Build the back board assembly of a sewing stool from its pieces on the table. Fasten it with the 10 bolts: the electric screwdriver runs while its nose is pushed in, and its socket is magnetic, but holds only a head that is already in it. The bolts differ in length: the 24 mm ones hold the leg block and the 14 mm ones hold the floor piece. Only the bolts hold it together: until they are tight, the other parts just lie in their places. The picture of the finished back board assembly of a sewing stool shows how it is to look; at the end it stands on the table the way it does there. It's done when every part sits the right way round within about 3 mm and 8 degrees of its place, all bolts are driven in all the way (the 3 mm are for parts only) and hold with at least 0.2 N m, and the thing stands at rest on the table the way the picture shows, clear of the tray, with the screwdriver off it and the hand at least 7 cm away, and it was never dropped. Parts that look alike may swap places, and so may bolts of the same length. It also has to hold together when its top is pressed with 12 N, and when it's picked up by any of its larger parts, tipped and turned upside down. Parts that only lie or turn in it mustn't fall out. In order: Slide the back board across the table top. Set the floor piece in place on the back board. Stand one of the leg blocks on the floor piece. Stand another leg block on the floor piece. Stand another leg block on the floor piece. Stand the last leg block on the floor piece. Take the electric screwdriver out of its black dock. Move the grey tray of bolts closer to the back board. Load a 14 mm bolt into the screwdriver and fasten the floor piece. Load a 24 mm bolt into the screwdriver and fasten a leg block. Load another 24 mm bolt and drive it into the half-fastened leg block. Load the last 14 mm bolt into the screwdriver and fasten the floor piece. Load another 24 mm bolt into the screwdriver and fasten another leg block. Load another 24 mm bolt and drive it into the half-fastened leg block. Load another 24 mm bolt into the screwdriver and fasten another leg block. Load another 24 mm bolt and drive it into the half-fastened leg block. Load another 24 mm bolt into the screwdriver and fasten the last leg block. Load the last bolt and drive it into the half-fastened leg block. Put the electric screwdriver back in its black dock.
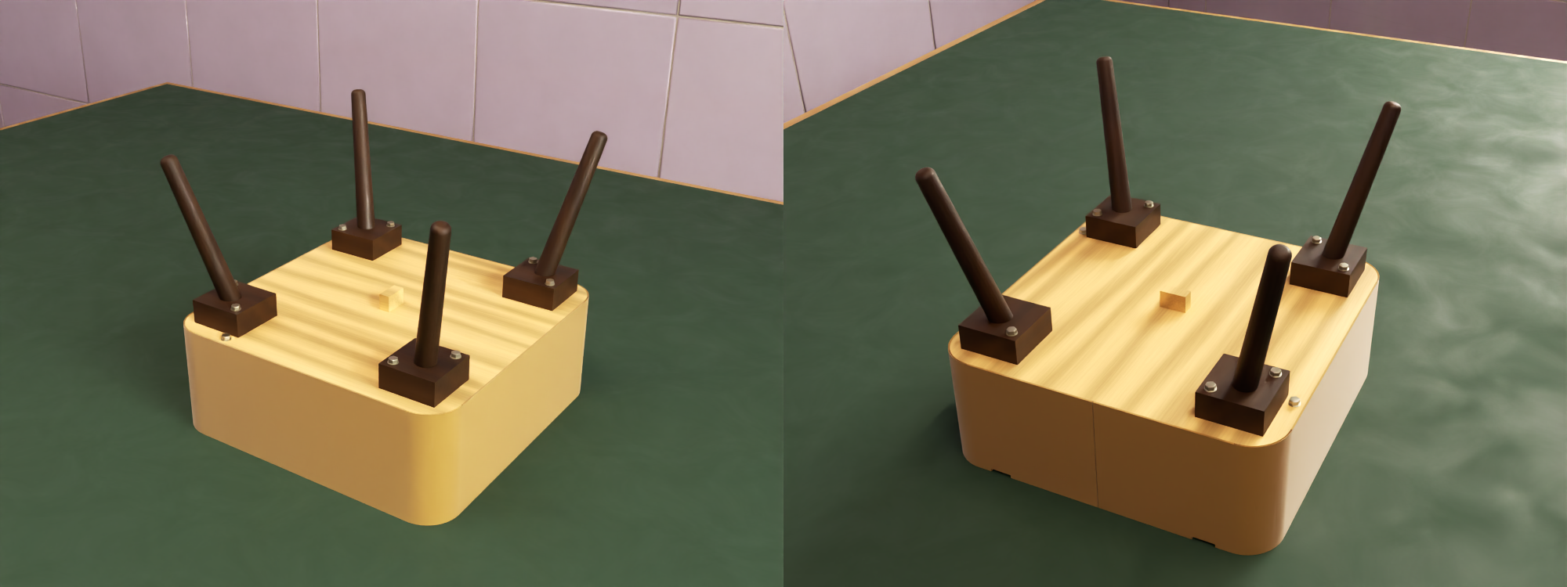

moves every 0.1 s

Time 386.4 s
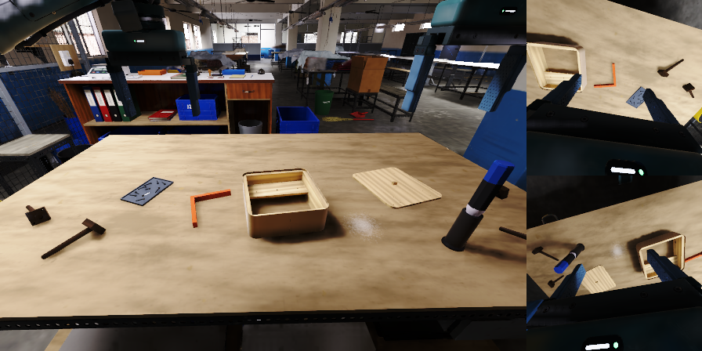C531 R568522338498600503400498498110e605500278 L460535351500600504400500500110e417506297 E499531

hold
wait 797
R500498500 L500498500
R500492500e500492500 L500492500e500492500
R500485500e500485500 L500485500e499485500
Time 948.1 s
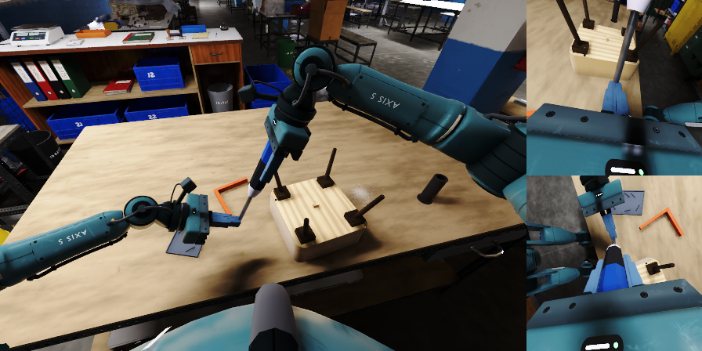C543 R501579337466594493486502599032e584545307 L491616340587546519521501402000e383577271 E502543

hold
L502496500
hold
L501500500
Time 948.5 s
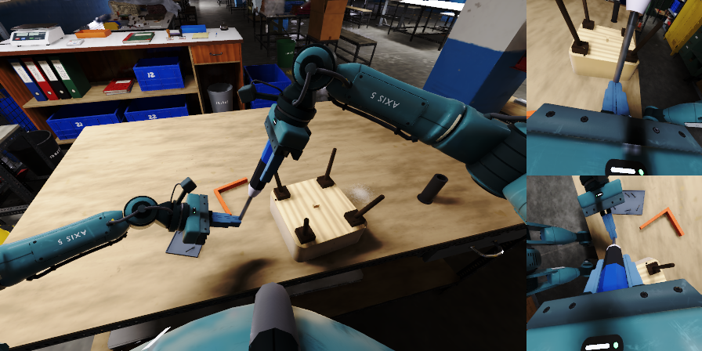C543 R501579337466594493486502599032e584545307 L491615340587546519521501402000e383577271 E502543

L499503500
L499502499
hold
hold
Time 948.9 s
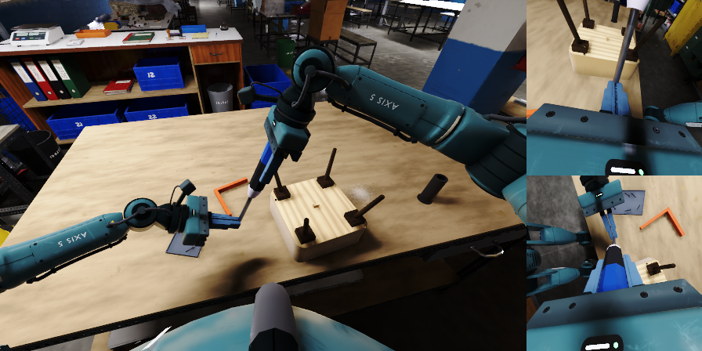C543 R501580337466594493486502599032e584546307 L490617340587546519521502402002e383577270 E502543

L501500500
hold
hold
L500499500
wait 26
L500500500500500500507
hold
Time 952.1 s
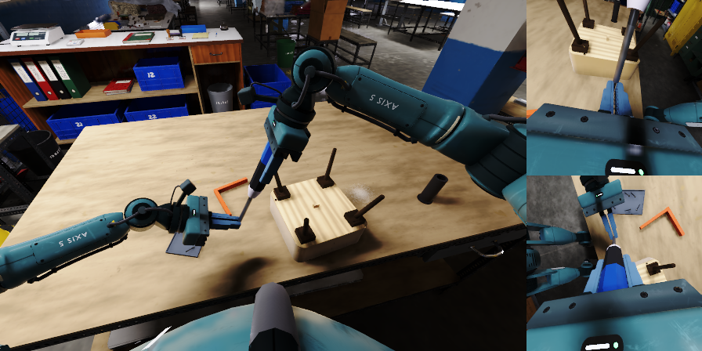C543 R501580337466594493486502599032e584546307 L490617340587546519521502402008e383577270 E502543

hold
hold
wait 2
L499500499
L495500499
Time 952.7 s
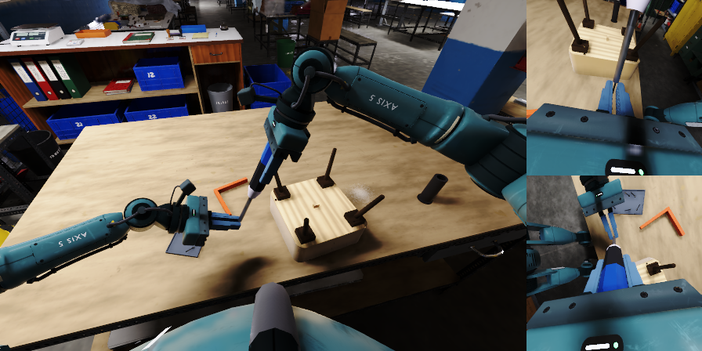C543 R501580337466594493486502599032e584546307 L490617340587545519521502402008e383577270 E502543

L491501498501500501500
R504498500501500500500 L486504501502501505500
R510496500501500499500 L482506504503503509500
R521494502501500497500 L479512510505506517500
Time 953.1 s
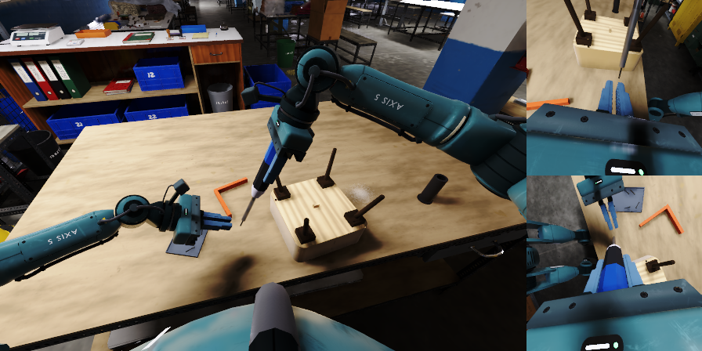C543 R504580337468594494486501599032e585545306 L483619341582554518517507402008e381575269 E502543

R532494503501500495500 L478518516507509524500
R542495502501500493500 L477520522508512527500
R549496501502500492500 L475521523507514529500
R551497501502500491500 L474522523506515530500
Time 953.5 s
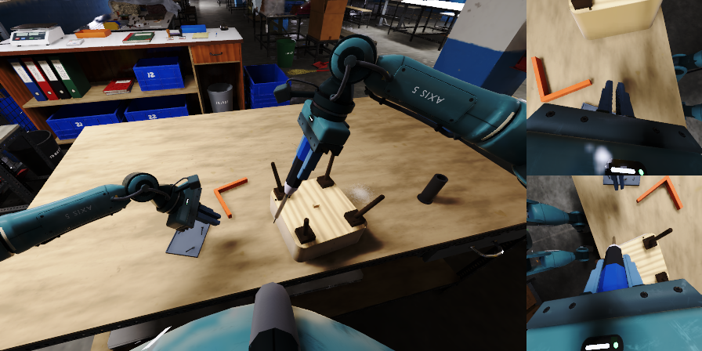C543 R523578338478598497486500599032e595542302 L474630349557581513492521402008e384570279 E502543

R551497501502500491500 L473522523505516530500
R551497502502500491500 L473521522503517530500
R551496502501500492500 L474520522501518530500
R550496502501500492500 L477518520499518527500
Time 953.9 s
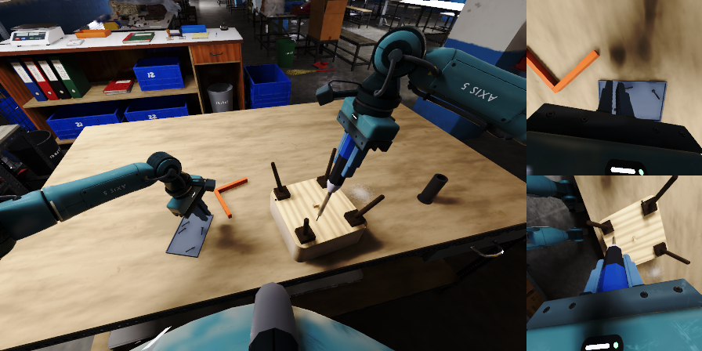C543 R546576339491600499486500599032e606540294 L462642357519598506459513410008e394568292 E502543

R549497503502500492500 L480515517498516523500
R542499502502500493500 L486510512499511516500
R534500502501500494500 L491506508499507510500
R521502501501500496500 L495503504499504505500
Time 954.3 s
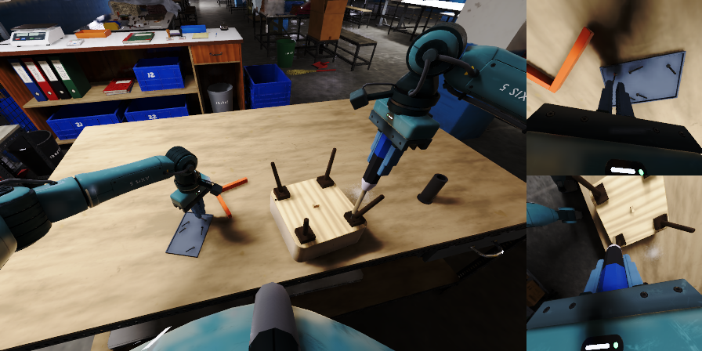C543 R563576340501600502486499599032e613539288 L456647361498600502444500417008e404567300 E502543

R510502500 L499501502
R503501500500500499500
hold
R499499500
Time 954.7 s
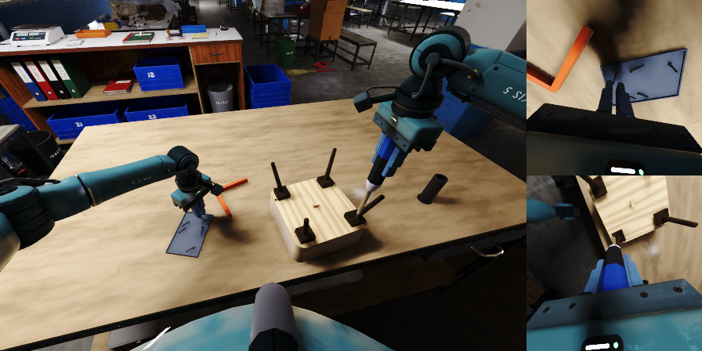C543 R565577340502600502486499599032e614539287 L456647361497600502443500418008e405567300 E502543

hold
hold
hold
hold
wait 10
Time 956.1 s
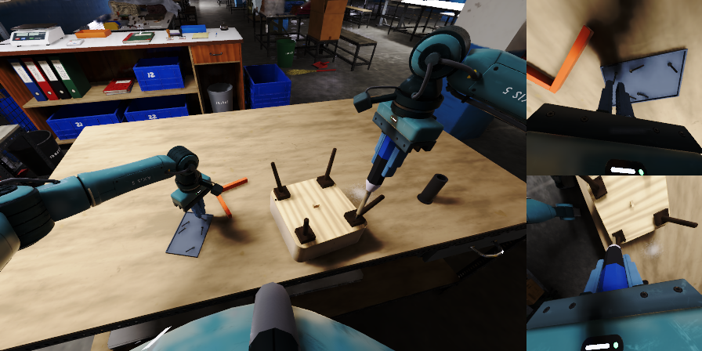C543 R565577340502600502486499599032e614539287 L456647361498600502443500418008e404567300 E502543

hold
hold
hold
hold
hold
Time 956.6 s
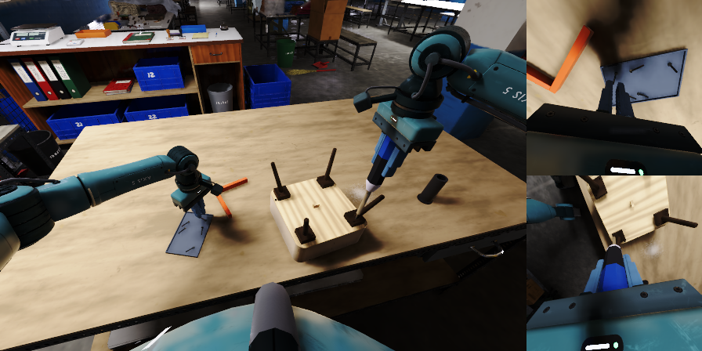C543 R565577340502600502486499599032e614539287 L456647361498600502443500418008e404567300 E502543

hold
hold
hold
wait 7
L500501499
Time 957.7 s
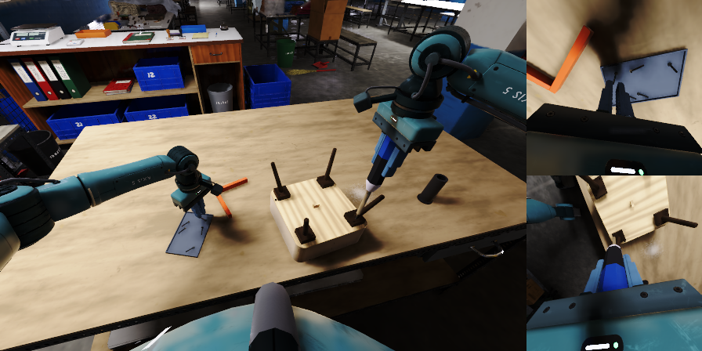C543 R565577340502600502486499599032e614539287 L456647361498600502443500418008e404567300 E502543

R500500500 L501505499
R500502500 L501510498
R499502500 L501511498
R499502499 L500509499
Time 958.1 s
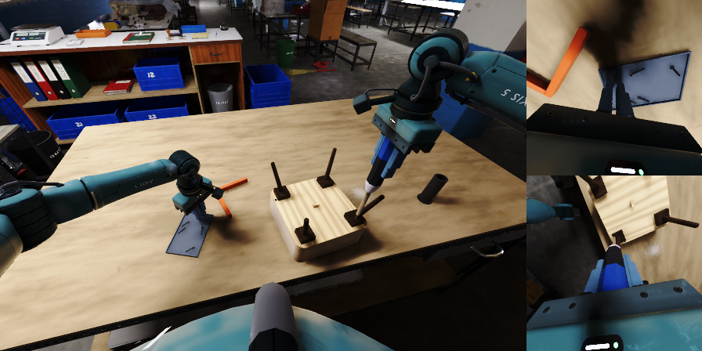C543 R565578340502600502486499599032e614540287 L456651361498600502443500418008e405568300 E502543

R499502499 L500507500
R500501500 L500506500
R500500500 L500504500
R500500500 L500503500
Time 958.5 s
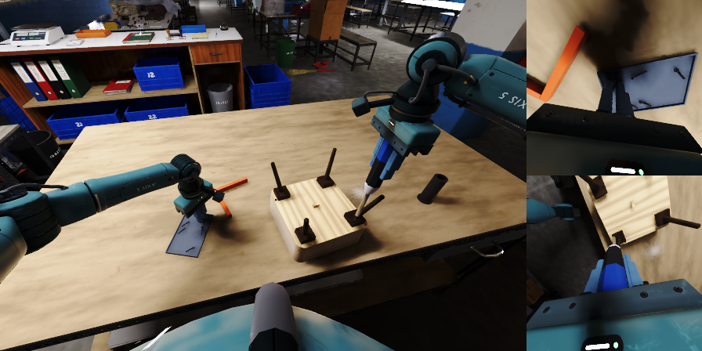C543 R564579340502600502486499599032e614540287 L456653361498600502443500418008e406569300 E502543

L500502500
hold
hold
hold
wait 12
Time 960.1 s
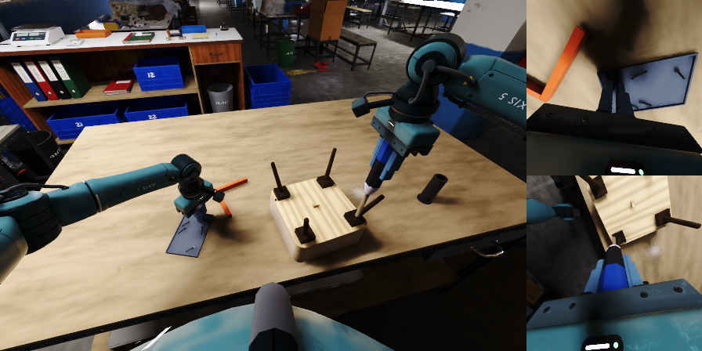C543 R564579340502600502486498599032e614540287 L456653361497600502443500418008e406569300 E502543

hold
R500500501 L500502500500500500497
R501503501
R501504500
hold
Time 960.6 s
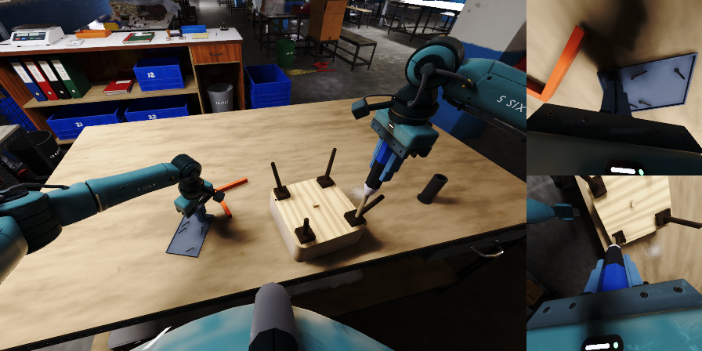C543 R565580340502600502486498599032e614541286 L456653361497600502443500418002e406569300 E502543

R500500500
hold
hold
hold
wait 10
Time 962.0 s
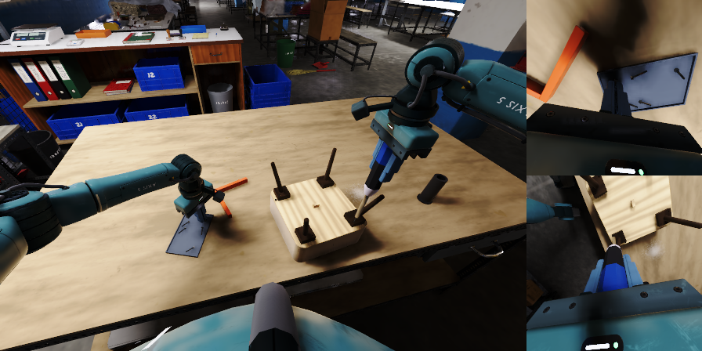C543 R565581340502600502486498599032e614541286 L456653361497600502443500418002e406569300 E502543

R500502500
R500506500
R499510500
R499511500
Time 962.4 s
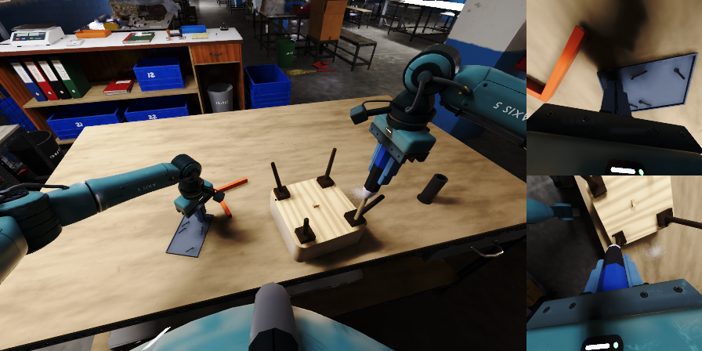C543 R565583340502600502486498599032e615542286 L456653361497600502443500418002e406569300 E502543

R500510500
R500510500
R500510500
R500507500
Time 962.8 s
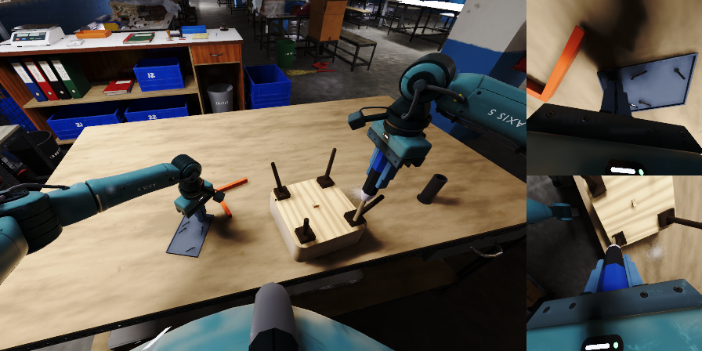C543 R565585340502600502486498599032e615543286 L456654361497600502443500418002e407570301 E502543

R500506500
hold
hold
hold
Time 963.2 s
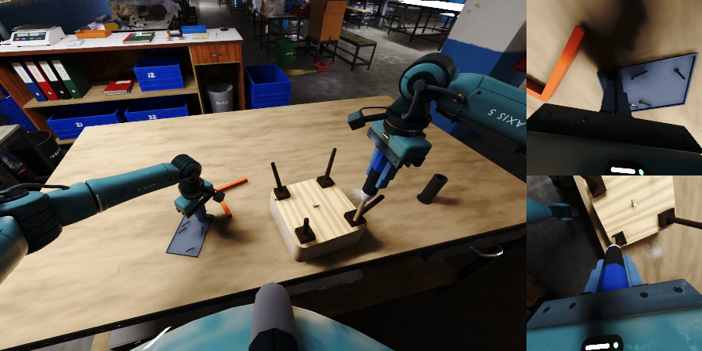C543 R565585340502600502486498599032e615543286 L456653361497600502443500418002e406569300 E502543

hold
hold
hold
R500506500
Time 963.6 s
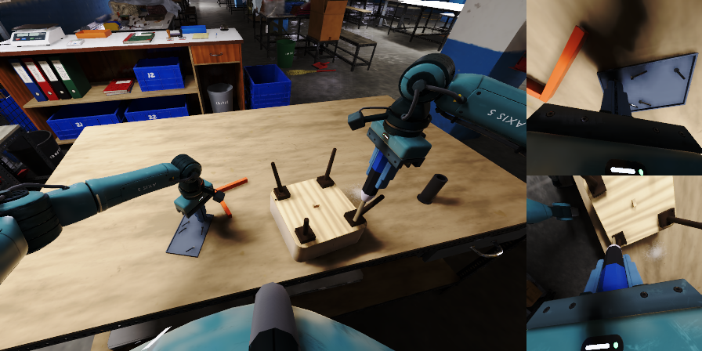C543 R565586340502600502486498599032e615543286 L456653361497600502443500418002e406569300 E502543

hold
hold
hold
hold
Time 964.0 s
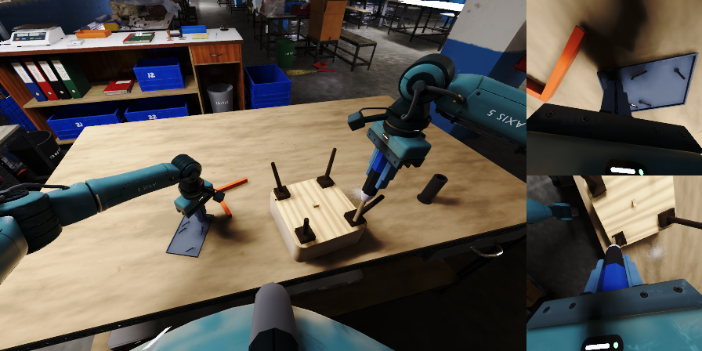C543 R565586340502600502486498599032e615543286 L456653361497600502443500418002e406569300 E502543

R500506500
hold
hold
hold
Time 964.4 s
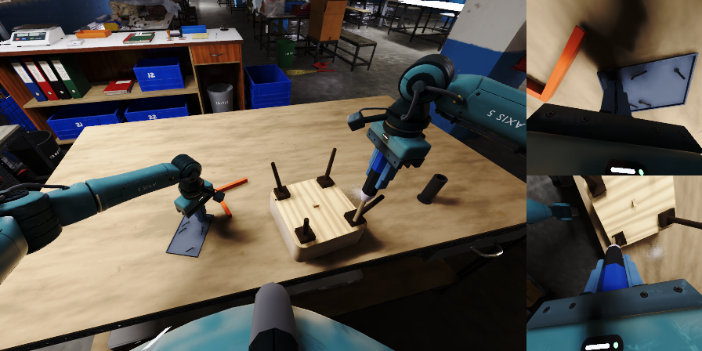C543 R565586340502600502486498599032e615543286 L456653361497600502443500418002e406569300 E502543

R500506500
hold
hold
hold
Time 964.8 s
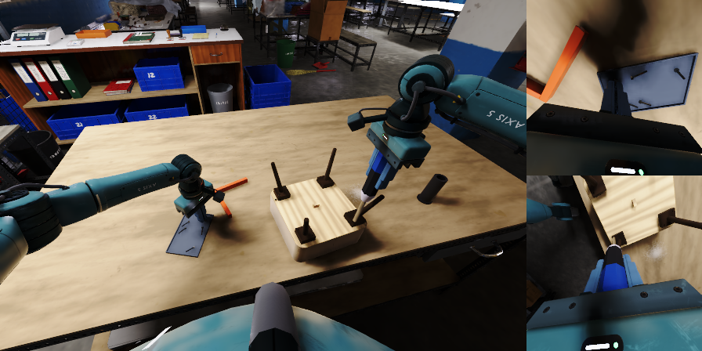C543 R565586340502600502486498599032e615543286 L456653361497600502443500418002e406569300 E502543

R500506500
hold
hold
hold
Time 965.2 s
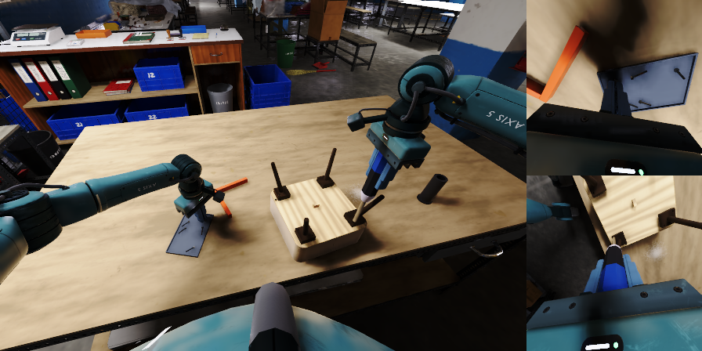C543 R565586340502600502486498599032e615543286 L456653361497600502443500418002e406569300 E502543

R500506500
hold
hold
hold
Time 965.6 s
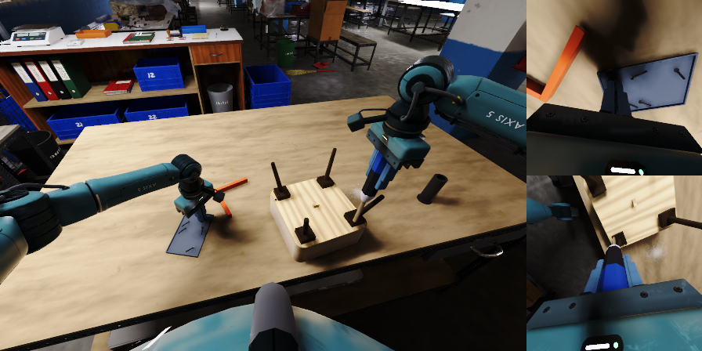C543 R565586340502600502486498599032e615543286 L456653361497600502443500418002e406569300 E502543

R500506500
hold
hold
hold
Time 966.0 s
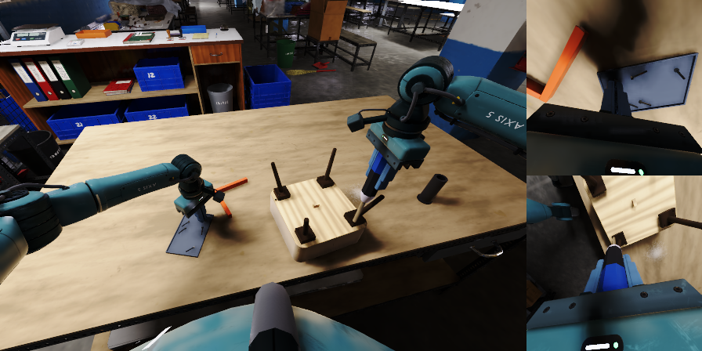C543 R565587340502600502486498599032e615543286 L456653361497600502443500418002e406569300 E502543

R500506500
hold
hold
hold
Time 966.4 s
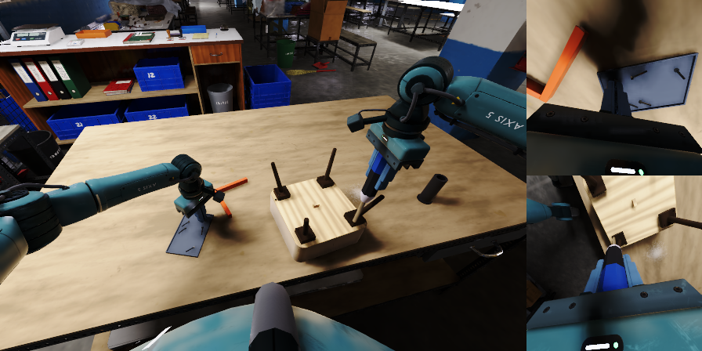C543 R565587340502600502486498599032e615543286 L456653361497600502443500418002e406569300 E502543

hold
R500506500
hold
hold
